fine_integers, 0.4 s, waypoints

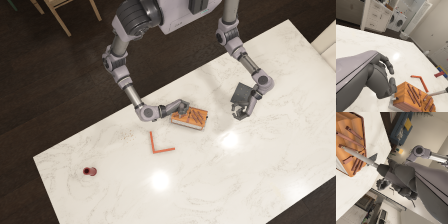R 353 -141 263, 80 55 -24, -58 81 -6, 0, tips 63 97 78, 21 34 78, 5 29 63, -10 29 60, -27 40 72. L 443 68 203, -36 -81 -46, -93 29 22, 1, tips 15 -35 109, 22 -58 110, 5 -44 74, -11 -40 66, -27 -38 59. Base. Camera 572 -395 1358, -25 14 -96, 51 86 0
35311,-14068,26323,-5939,17262,3867,0,6307,9712,7845,2054,3436,7808,500,2926,6299,-1039,2863,6026,-2738,4035,7154,44296,6802,20266,13521,-16044,5499,100,1541,-3488,10855,2186,-5801,10977,500,-4376,7439,-1130,-4000,6589,-2707,-3769,5919,0,0,0

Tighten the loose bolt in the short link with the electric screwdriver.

35311,-14068,27323,-5935,17235,3884,0,6492,9517,8022,2061,3428,7368,500,3061,5924,-1040,2989,5683,-2758,4032,6997,44242,6721,20303,13519,-16039,5502,0,1545,-3467,10860,2166,-5675,11019,500,-4384,7469,-1151,-4028,6551,-2734,-3763,5927,25,-39,-5
